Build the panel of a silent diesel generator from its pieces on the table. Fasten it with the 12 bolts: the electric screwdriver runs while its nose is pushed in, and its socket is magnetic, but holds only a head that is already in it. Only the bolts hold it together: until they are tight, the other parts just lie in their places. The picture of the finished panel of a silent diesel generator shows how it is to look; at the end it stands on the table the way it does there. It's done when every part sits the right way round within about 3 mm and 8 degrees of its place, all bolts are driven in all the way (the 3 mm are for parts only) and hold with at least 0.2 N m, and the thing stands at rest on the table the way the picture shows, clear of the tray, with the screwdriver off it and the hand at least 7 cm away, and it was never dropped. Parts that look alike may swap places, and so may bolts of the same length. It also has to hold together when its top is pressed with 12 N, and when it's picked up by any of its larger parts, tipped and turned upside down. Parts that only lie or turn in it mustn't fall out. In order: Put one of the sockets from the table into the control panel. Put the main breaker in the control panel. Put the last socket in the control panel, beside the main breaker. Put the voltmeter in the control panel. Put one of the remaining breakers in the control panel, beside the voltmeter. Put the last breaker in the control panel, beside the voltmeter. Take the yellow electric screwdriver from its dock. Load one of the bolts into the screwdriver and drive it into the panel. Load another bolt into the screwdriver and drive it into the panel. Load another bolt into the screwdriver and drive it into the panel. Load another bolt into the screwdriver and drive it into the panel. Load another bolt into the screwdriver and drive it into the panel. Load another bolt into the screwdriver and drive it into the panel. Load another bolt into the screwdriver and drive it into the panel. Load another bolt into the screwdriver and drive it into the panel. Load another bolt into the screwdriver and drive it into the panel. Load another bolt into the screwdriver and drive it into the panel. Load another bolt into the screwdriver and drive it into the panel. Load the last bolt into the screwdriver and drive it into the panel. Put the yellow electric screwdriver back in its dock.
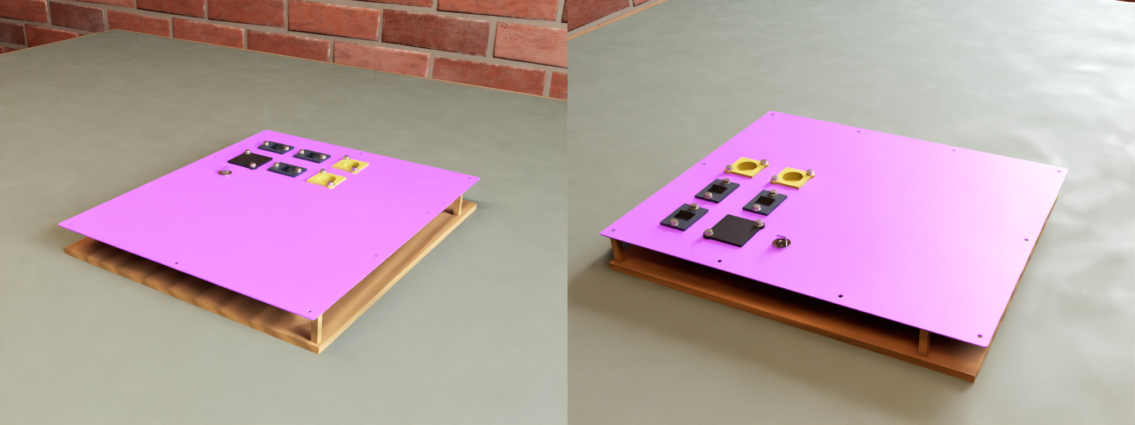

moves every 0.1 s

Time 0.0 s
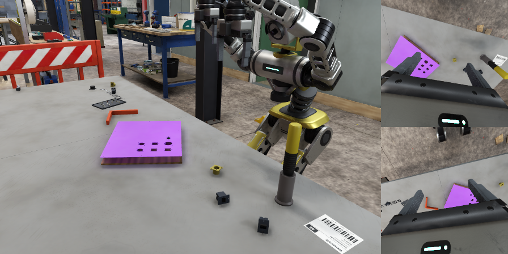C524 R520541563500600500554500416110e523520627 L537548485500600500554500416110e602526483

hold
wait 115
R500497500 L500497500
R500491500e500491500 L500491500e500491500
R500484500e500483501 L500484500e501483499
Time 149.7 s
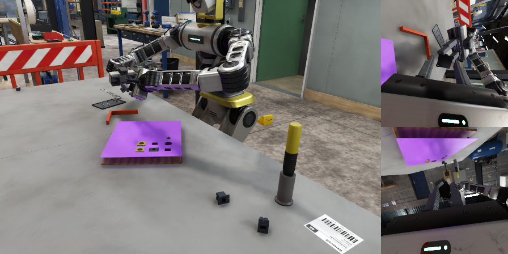C524 R444586544552526419584500554026e432572658 L445584541450534580526418551047e536555465

L499501502
hold
L500501500500500500484
hold
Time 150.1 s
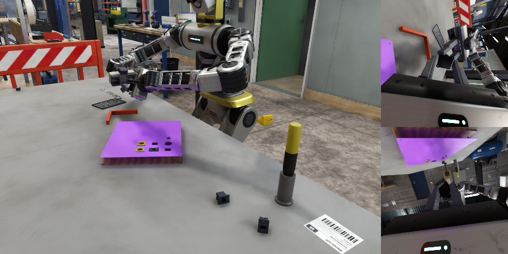C524 R444587544552526419584500554026e432572658 L445584542450534580526418551033e536555465

L500500500
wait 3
L500500500500500500490
L500500500500500500490
L500500500500500500490
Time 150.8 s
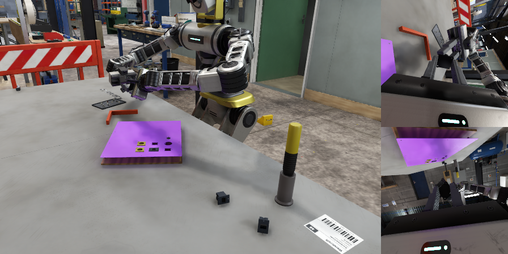C524 R444586544552526419584500554026e432572658 L445584542450534580526418551033e536555465

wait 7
R500500500499500500517
hold
hold
hold
hold
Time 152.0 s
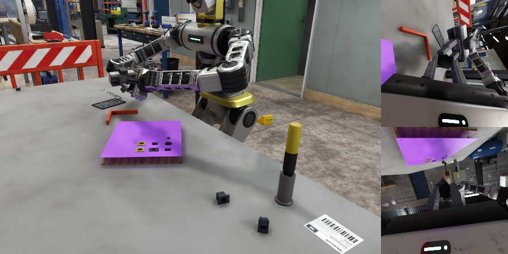C524 R444587544552526419584500554026e433572658 L445584542450534580526418551033e536555465

hold
hold
hold
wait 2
R499500501 L501500498
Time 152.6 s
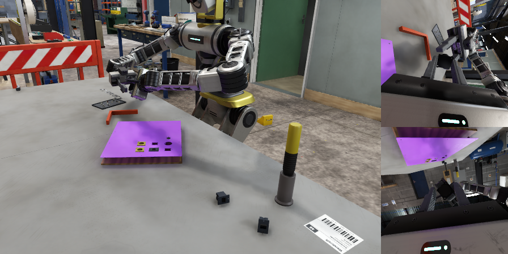C524 R444586544552525419584500554043e433572659 L445584542450534580526418551033e536555465

R497499504 L503498496
R494497509 L507498490497500499500
R491495513 L512500481493500497500
R491495514 L518506471487499493500
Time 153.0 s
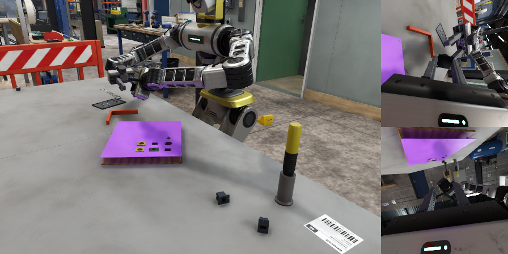C524 R441585548552526418584500554043e433571661 L449584536451541577524421557033e539552464

R493496511 L525514462480499489500e519462493
R496498507 L530520456474498486500
R498499503 L532523452470498484500
L532524449468498482500
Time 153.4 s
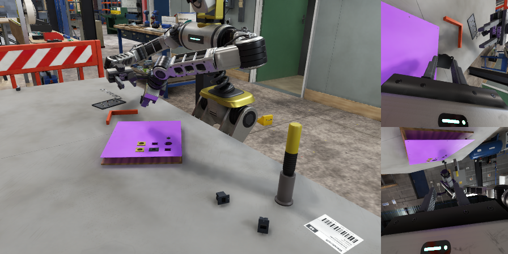C524 R439584550552526419584500554043e434569664 L461593517461575553508445583033e547536461

L532523448468498481500
L533521448468498481500
L534520447468499481500e496480503
L533519449469499482500
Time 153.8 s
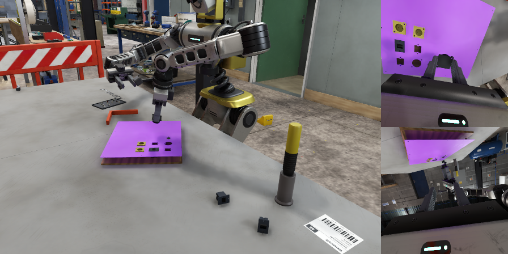C524 R439584550552525419584500554043e434569664 L475602494483598512497487599033e548527462

L531518454471499484500
L525518463477499487500
L517518475484499490500e490505499
L510516486491500494500
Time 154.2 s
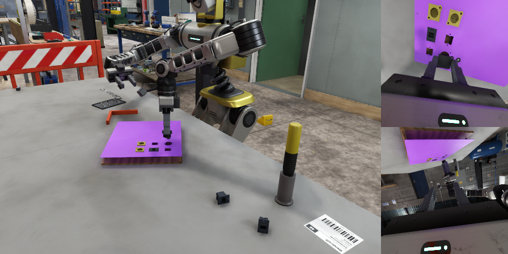C524 R439584550552526419584500554043e434569664 L484608481499599484495516599033e545526463

L504511495
L501506499
hold
L500501500
hold
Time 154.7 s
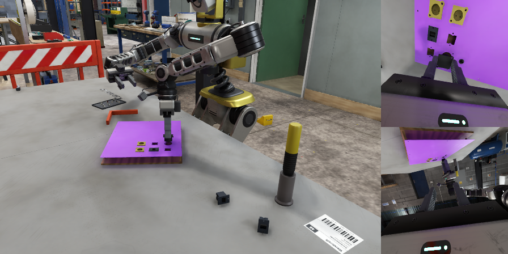C524 R439584550552525419584500554043e434569664 L485611480501598481496519598033e544528463

hold
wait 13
L500501500499500500500
L499504500
L499507501
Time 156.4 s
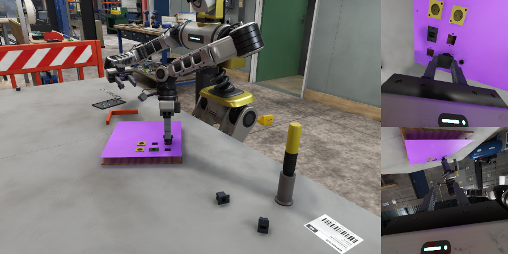C524 R439584550552525419584500554043e434569664 L484612480501598480496520598033e543528463

L499506500
L500504500
L500503500
L500502501
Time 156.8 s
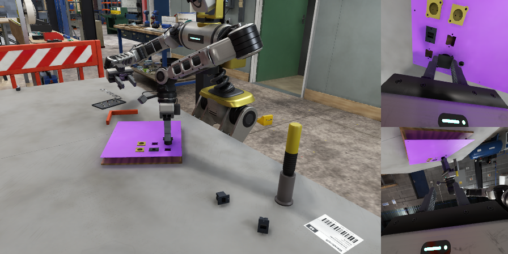C524 R439584550552526419584500554043e434569664 L484614480501598480496520598033e543529463

L500501501
L500500502
L500500502
L500501502
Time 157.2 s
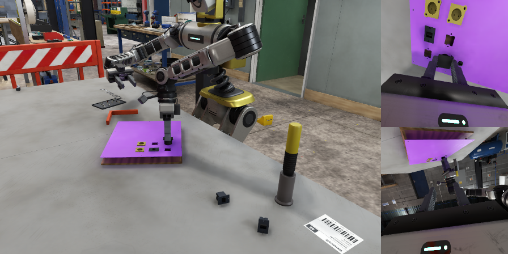C524 R439584550552525419584500554043e434569664 L484614481501598480496520598033e542529463

hold
L500501501501500500500
L500501500504500500500
L500501500507500501500
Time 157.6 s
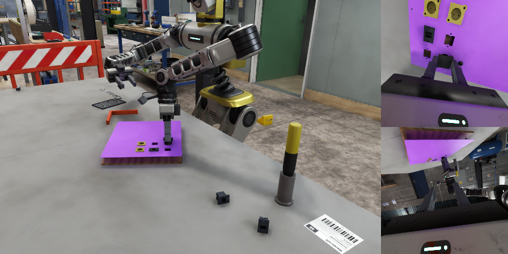C524 R439584550552525419584500554043e434569664 L484615481501599484496516599033e543529462

L500501500508500501500
L500501500507500500500
L500501500507500500500
L500502500507500501500
